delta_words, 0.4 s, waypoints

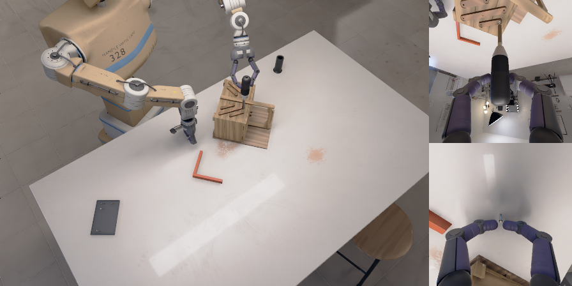R -113 1365 919, -3 100 6, -50 -7 87, 7, tips 0 -12 130, 0 11 130. L 127 1036 954, 13 76 -64, 98 1 22, 28, tips 0 22 145, 0 -23 146. Base. Camera 2135, 0 84 55, 100 0 0

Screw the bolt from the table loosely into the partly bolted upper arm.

R left 5 down 5 near 1 ccw 1 open 1t500500500i500500500 L up 2 close 15t500471486i500540478 B500500500
